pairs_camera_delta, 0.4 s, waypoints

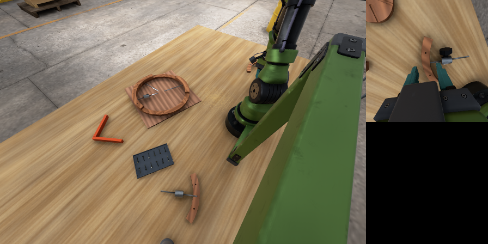R 440 -228 733, 11 70 70, 34 64 -69, 47. Camera 534, 0 -55 -83

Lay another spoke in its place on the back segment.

position x=+2 y=+15 z=+19 rotation rx=+0.0 ry=+0.2 rz=+0.0 grip=-12
